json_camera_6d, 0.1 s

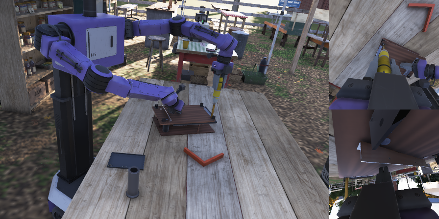R 78 6 1336, 31 34 89, -86 -31 41, 2. L 268 -118 1244, -10 89 44, -87 14 -47, 34. Base. Camera 685, 10 -89 -45
{"right": {"position": [0.078, 0.006, 1.336], "rotation": [-0.418, 0.887, -0.195, -0.855, -0.312, 0.414], "gripper": 0.002}, "left": {"position": [0.268, -0.118, 1.244], "rotation": [0.477, 0.431, -0.766, -0.874, 0.138, -0.467], "gripper": 0.034}, "base": [0.000, 0.000, 0.000]}

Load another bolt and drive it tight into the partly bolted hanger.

{"right": {"position": [0.077, 0.008, 1.337], "rotation": [-0.418, 0.886, -0.199, -0.856, -0.311, 0.414], "gripper": 0.000}, "left": {"position": [0.269, -0.119, 1.243], "rotation": [0.477, 0.431, -0.766, -0.874, 0.137, -0.467], "gripper": 0.000}, "base": [0.000, 0.000, 0.000]}
